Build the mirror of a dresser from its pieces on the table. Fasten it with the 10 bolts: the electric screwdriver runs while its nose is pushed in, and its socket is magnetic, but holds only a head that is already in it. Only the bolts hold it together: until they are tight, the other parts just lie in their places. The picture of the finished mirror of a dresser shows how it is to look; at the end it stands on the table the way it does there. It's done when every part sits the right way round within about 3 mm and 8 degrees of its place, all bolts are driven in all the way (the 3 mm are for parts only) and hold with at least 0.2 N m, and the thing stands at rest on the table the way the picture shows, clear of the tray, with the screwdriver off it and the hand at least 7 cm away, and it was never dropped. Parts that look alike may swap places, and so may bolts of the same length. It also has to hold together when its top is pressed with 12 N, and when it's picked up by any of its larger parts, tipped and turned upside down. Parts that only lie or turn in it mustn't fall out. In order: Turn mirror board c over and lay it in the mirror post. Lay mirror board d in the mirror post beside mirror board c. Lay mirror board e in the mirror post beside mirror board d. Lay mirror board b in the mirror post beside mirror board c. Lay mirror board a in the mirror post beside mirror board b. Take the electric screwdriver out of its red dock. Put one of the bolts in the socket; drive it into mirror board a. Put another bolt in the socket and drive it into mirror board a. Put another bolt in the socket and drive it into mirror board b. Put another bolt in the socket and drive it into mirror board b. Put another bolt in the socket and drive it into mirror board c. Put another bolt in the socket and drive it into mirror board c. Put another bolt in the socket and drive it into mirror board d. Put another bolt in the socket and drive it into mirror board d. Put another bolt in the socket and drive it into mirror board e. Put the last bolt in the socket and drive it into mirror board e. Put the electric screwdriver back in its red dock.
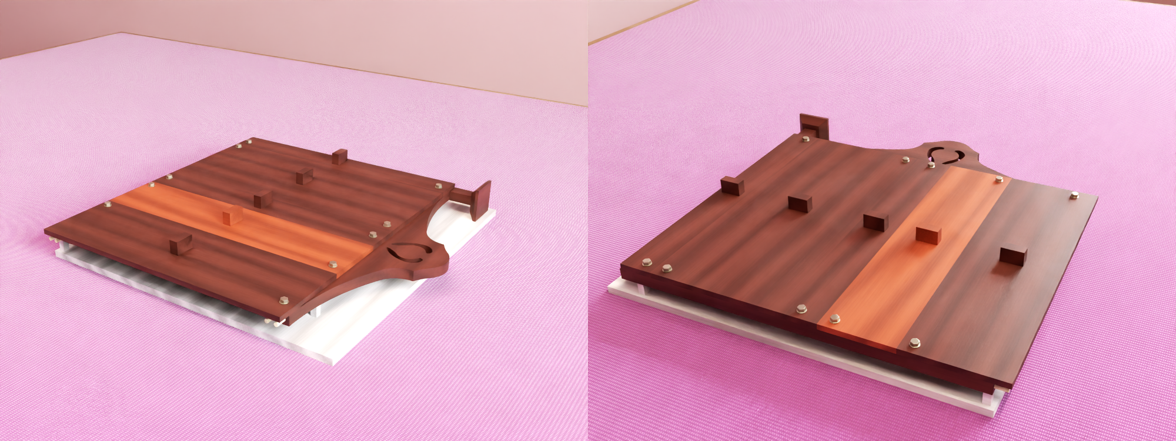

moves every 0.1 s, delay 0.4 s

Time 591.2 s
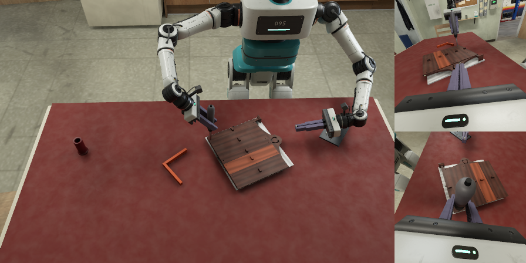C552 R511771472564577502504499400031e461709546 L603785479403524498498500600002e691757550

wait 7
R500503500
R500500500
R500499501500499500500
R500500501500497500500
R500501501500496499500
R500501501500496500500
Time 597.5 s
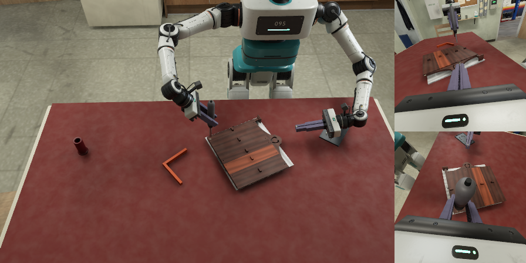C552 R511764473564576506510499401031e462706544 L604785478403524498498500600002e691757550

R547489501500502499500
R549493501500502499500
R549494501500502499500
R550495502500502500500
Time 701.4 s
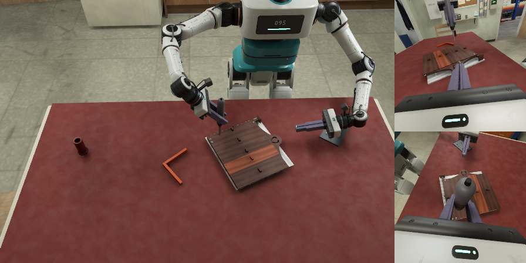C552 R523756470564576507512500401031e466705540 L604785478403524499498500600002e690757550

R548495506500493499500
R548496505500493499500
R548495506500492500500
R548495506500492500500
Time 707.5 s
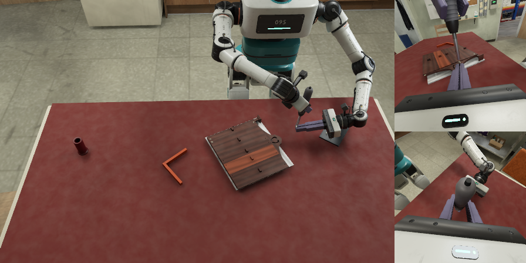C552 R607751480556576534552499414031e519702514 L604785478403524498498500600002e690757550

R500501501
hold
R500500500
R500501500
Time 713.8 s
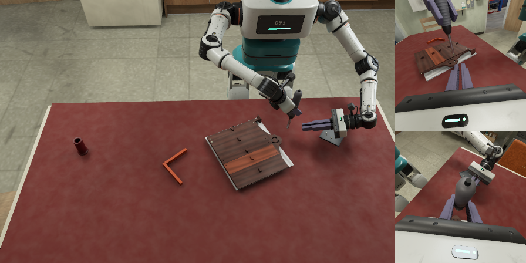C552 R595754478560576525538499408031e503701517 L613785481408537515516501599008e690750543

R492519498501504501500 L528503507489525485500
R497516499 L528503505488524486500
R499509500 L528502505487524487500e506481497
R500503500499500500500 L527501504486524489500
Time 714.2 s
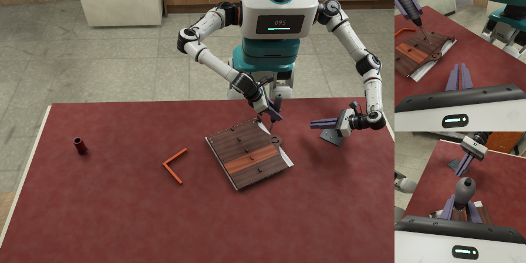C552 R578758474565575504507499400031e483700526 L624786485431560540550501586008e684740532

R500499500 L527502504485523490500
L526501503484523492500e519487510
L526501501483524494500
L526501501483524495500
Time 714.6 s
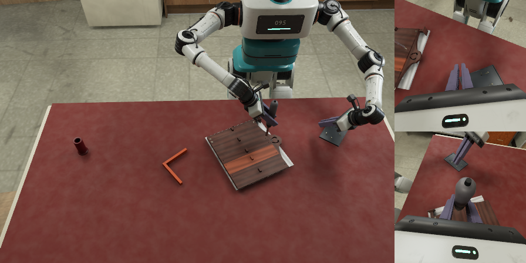C552 R575765473565576503504501400031e481703527 L635787487458578547576501565008e683731528

L525501501483523496500
L523500500483523498500
L521501500483523500500
L520504500484522502500
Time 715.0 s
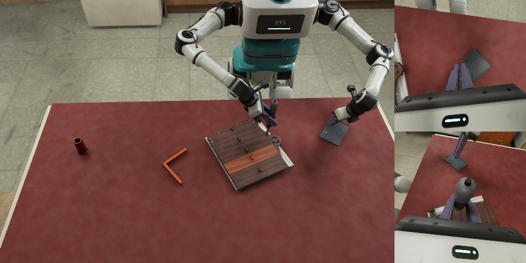C552 R575765473565576502504500400031e481702527 L648788488489594533596501529008e691726532

L516512500488517502500
L510521500492510501500
L504524500496505501500
L502519501
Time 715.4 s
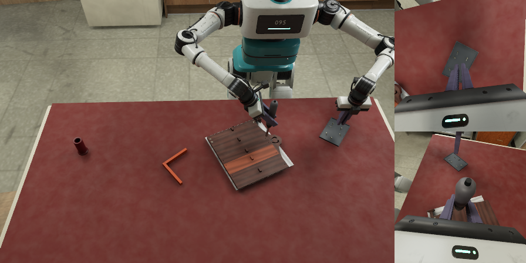C552 R575765473565576502504500400031e481703527 L657788488500599512600500498008e703724543

L501511500500500500500
L500505500
hold
hold
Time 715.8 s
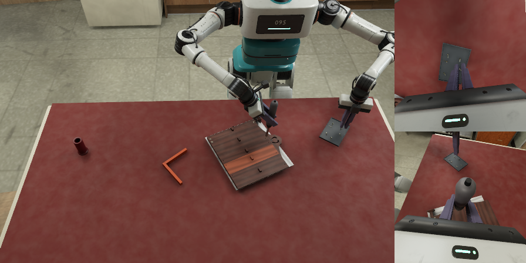C552 R575765473565576502504500400031e481702527 L663796488498600495597500475008e709725552

L500499500
hold
hold
hold
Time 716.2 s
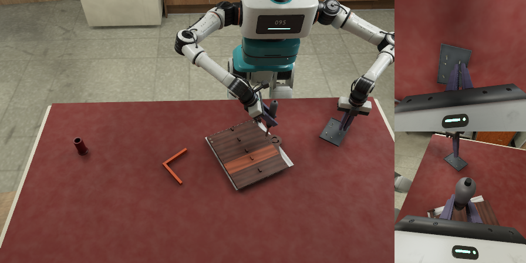C552 R575765473565576502504500400031e481702527 L663799488498600495597500475008e709726552

hold
hold
hold
hold
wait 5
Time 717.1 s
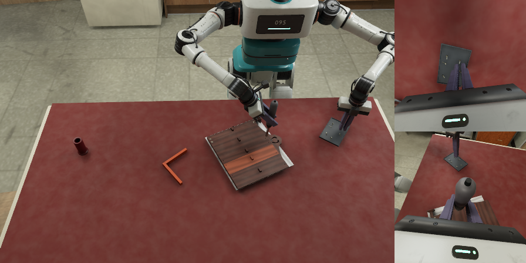C552 R575765473565576502504500400031e481702527 L664799488498600495597500475008e709726552

hold
hold
hold
hold
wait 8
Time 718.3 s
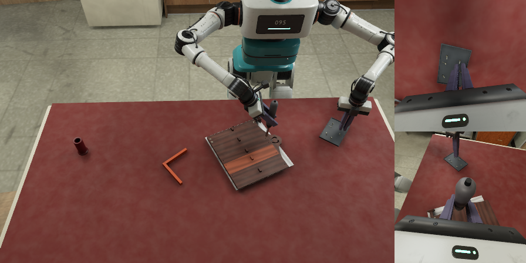C552 R575765473565576502504500400031e481702527 L663799488498600495597500475008e709726552

hold
hold
hold
hold
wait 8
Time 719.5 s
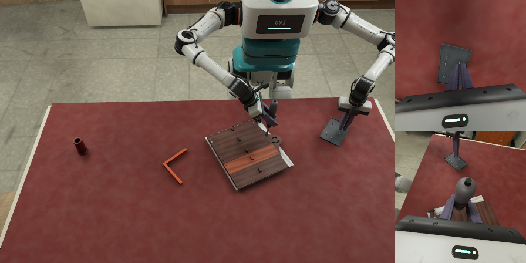C552 R575765473565576502504500400031e481702527 L663799488498600495597500475008e709726552

hold
hold
hold
hold
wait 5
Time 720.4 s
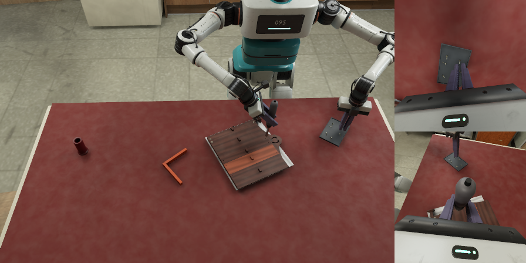C552 R575765473565576502504500400031e481702527 L663799488498600495597500475008e709726552

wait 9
L500502500
R500501500 L499506500
R499502500 L499509500
R499503500 L500509500500499500500
R499502500 L500508500
R500501500 L500506500
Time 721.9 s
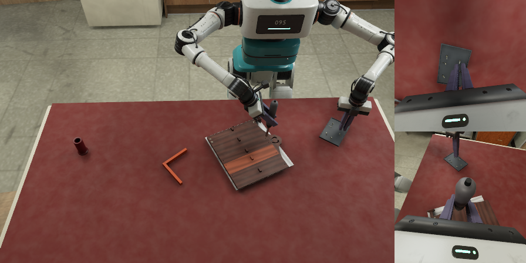C552 R575765473565576502504500400031e481702527 L664799488498600495597500475008e709726552

R500501500 L500504500
hold
R500501500 L500501500500500500497
R500501500
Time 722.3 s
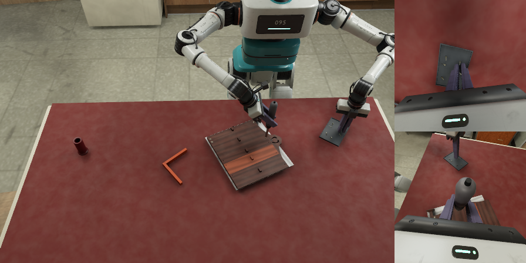C552 R575766473565576502504500400031e481703527 L663803488498600495597500476008e709728552

R500502500
R500503500
R500502500
L500501500500500500497
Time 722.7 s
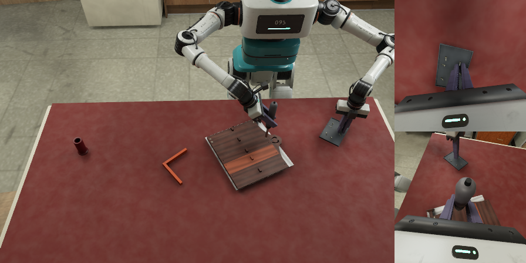C552 R575767473565576502504500400031e481703526 L663804488499600495597500476008e709728552

hold
hold
L500501500500500500506
hold
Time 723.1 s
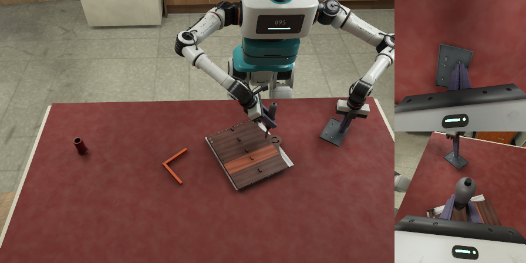C552 R575768473565576502504500400031e481704526 L663804488499600495597500476002e709728552

hold
hold
hold
hold
hold
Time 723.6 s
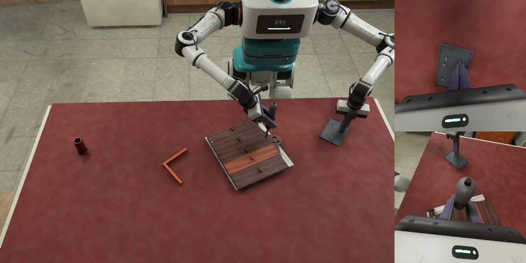C552 R575768473565576502504500400031e481704526 L663804488499600495597500476002e708728551

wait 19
R500500500 L500500501
R500502500 L500494501
R500505500 L500486500
R500506500 L499477499500499500500
R500508500 L496474500503497499500
R500507500 L489480500509489499500
L482488500514481498500
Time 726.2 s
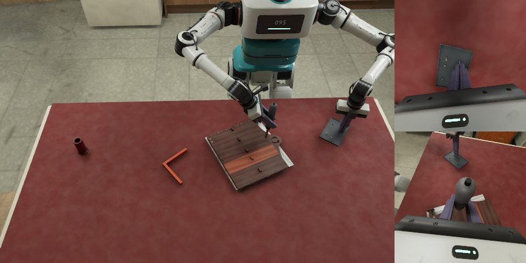C552 R575769473565576502504500400031e481704526 L663803489499600496597500476002e709728552

R500506500 L478494500517478498500
L476498500518477500500
L475499500518477502500
R500506500 L475498499517477503500
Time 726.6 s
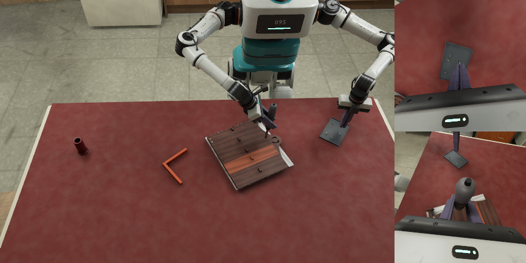C552 R575770473565576502503500400031e482705526 L661793489499600501599501484002e707725548

L473498498516477505500
L472498498515477507500
L472498498515477508500
L472497497515477509500
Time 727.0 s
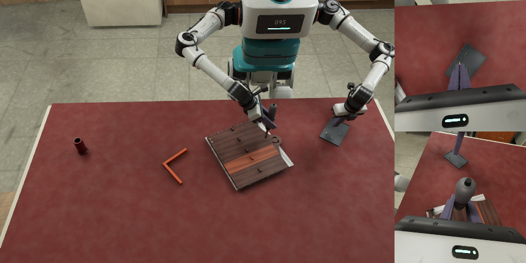C552 R575770473565576502503500400031e482705526 L651791489494596527598500519002e694727534

R500506500 L471497496514476511500
L471497495513476512500
L471497494511476514500
L471496493510477515500
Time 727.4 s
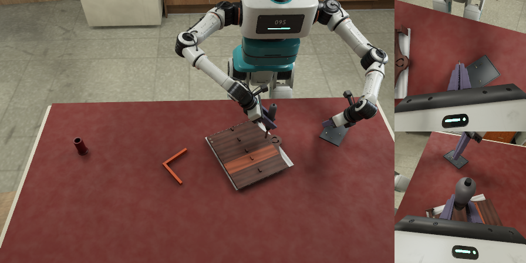C552 R575770473565576502503500400031e482705526 L639790488473585544585501552002e684730528

R500506501 L471496491509477516500
L471496490508476516500
R500506500 L473496490507476517500
L475496490505477517500e518523527
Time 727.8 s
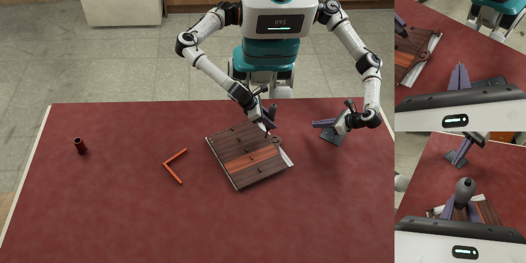C552 R575770473565576502504500400031e482705526 L626789486442568544561501579002e682736529

L477496490503479516500
R500506500 L481496491501482514500
L487497494500487510500
L492499496500492506500
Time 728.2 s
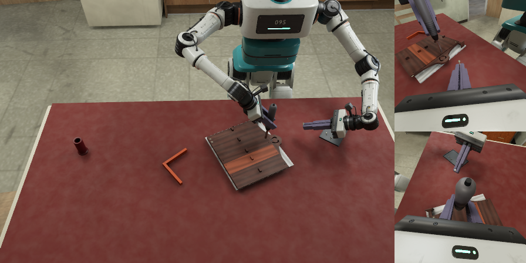C552 R575770473565576502503500400031e481705526 L613787482415546525529500596002e687746537

R500506500 L496499497500496503500
hold
L500501500
hold
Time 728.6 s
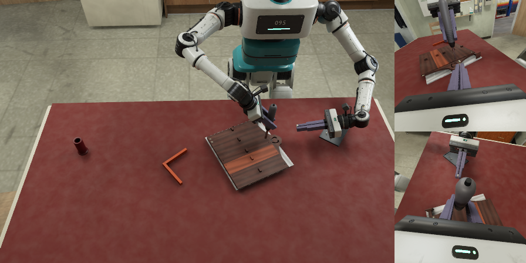C552 R575770473565576502504500400031e482705526 L604785479404527502502501600002e691754548

hold
hold
hold
hold
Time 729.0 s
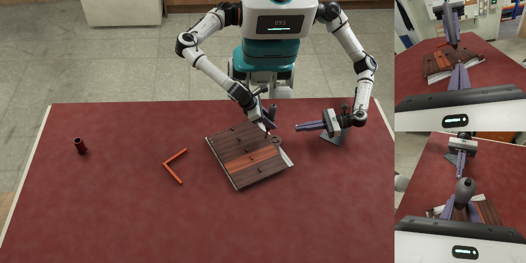C552 R575771473565576502504500400031e482705526 L603785478403524498498501600002e692755549

hold
hold
hold
hold
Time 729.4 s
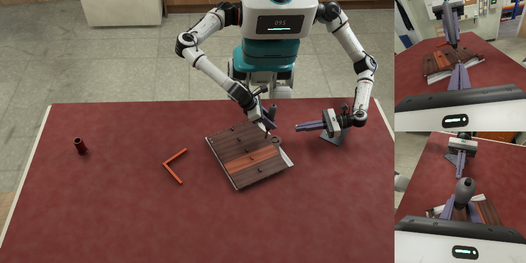C552 R575771473565576502504500400031e482706526 L603785479403524498499501600002e692755549

hold
hold
hold
hold
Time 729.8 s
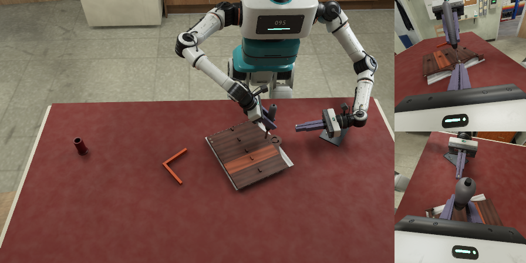C552 R575771473565576502504500400031e482706526 L603785479403524499499501600002e692755549

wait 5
R500502500
R500499501
R500500501499498500500
R500501501500496499500
R500501500500496499500
R500500501500496500500
R500499501
R500497500500499500500
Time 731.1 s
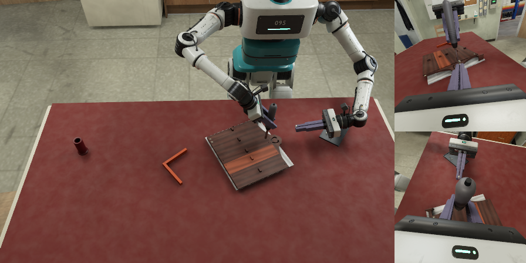C552 R575770473565576503505499400031e481705526 L603785478403524499499501600002e692755549

R500493500
R500488500
R500485500
R500486500
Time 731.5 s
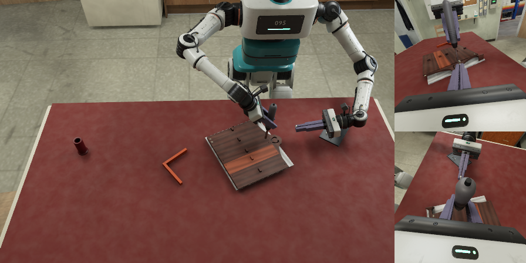C552 R575770474565576506510500401031e483706525 L603785478403524499499501600002e692755549

R500491500 L500500500
hold
hold
hold
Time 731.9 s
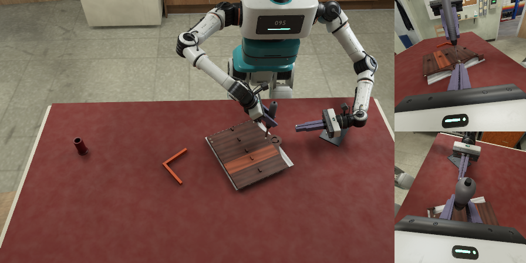C552 R575766474565576507510500401031e483704526 L603785478403524499499501600002e692755549

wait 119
L502500501500500499500
L507501502500500495500
L514502503500500489500
L524504506500500482500
L532504508501500477500
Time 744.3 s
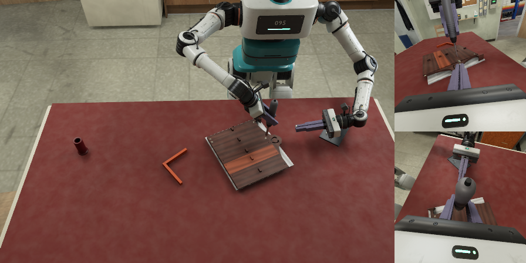C552 R575764474565576507510500401031e483703526 L603785478403524499499501600002e692755549

L538504509501500473500
L541504510500501470500
L543504510500501469500
L544503510501500469500
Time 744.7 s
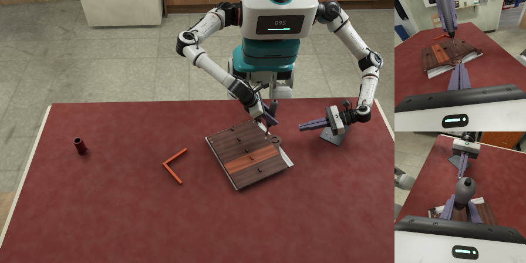C552 R575764474565576507510500401031e483704526 L608786480407536498499501600002e698749550

L544503509501500469500
L544502509501500469500
L545500509500500470500
L544502509500500471500
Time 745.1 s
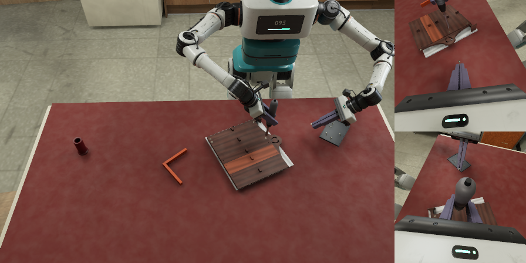C552 R575764474565576507510500401031e483704526 L625787484430571499499501600002e706735551

L539509509501500474500
L530516507501501479500
L516521504501501488500
L504522502
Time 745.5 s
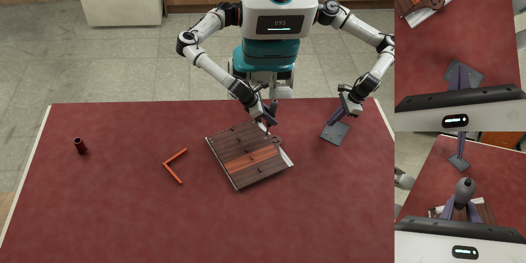C552 R575764474565576507510500401031e483704526 L645788488469595499498501600002e708726550

L500519501
L499515500
L499511500
L500508500
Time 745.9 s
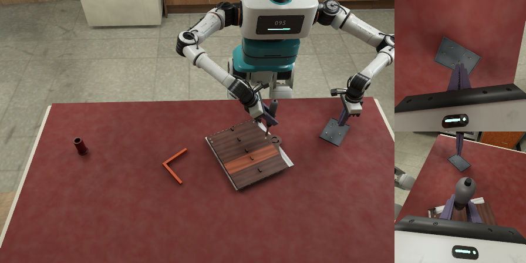C552 R575764474565576507510500401031e483703526 L660794491505600500499500600002e706726547

L500506500
L500505500
L500503500
L500501500500500500515
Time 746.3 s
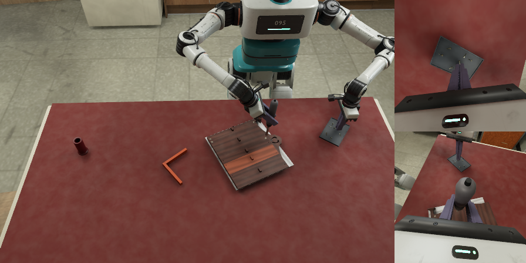C552 R575764474565576507510500401031e483703526 L660801491505600500499500600002e705729547

L500500500500500500508
hold
hold
hold
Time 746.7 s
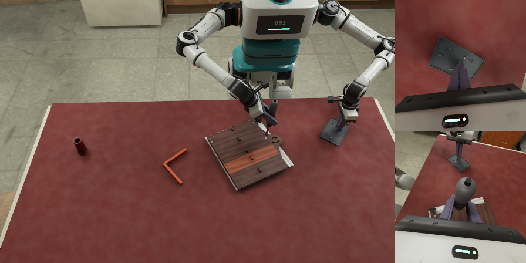C552 R575764474565576507510500401031e483703526 L660803491505600500499500600002e705729547

L499500501500500500496
L500498501
L500494500
L500490500
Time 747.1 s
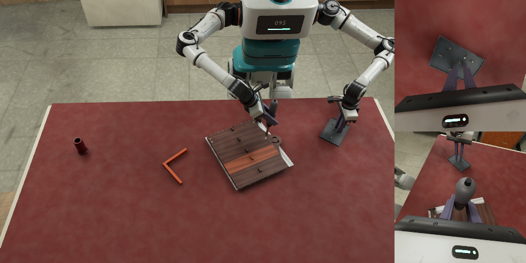C552 R575764474565576507510500401031e483703526 L660803491505600500499500600017e705729547

L500489500500500500497
L500491500
L500495500500500500497
L500498500500500500497
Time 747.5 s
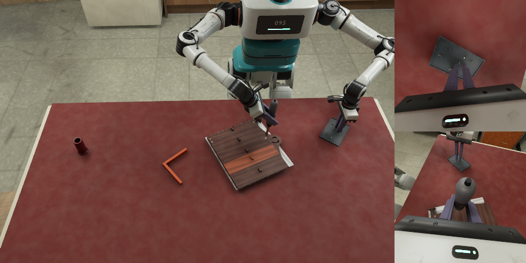C552 R575764474565576507510500401031e483704526 L660802491505600500499500600013e705729547

L500500500500500500497
hold
hold
hold
